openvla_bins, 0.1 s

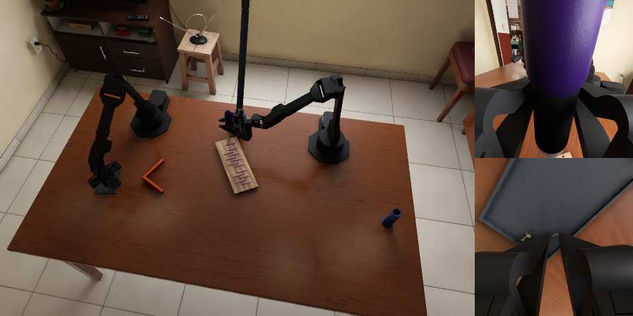R -589 124 1570, 1 55 83, 69 -61 39, 10. L -71 -154 1506, -100 3 -3, -5 -83 56, 29. Camera 1395, -1 -55 -83

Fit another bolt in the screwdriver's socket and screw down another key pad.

128 128 128 128 124 122 39 128 128 128 128 128 128 75
